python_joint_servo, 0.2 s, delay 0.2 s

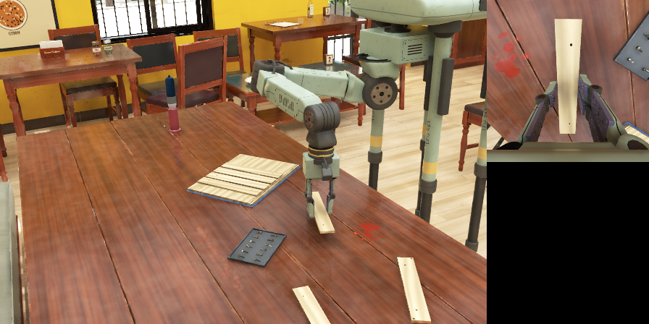R joints 18 102 -91 109 -80 86 21, 604 288 56, 1 0 -100, 94 -35 1, 35. Torso joints 591. Base. Camera 1222 1294 690, -35 -85 -39, -92 40 -5
arm.servo_j([0.307, 1.773, -1.580, 1.902, -1.391, 1.497, 0.371])
arm.gripper.move(0.035)
torso.move(0.591)
base.move(0.000, 0.000, 0.000)

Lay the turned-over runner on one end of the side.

arm.servo_j([0.447, 1.814, -1.592, 1.873, -1.368, 1.502, 0.641])
arm.gripper.move(0.027)
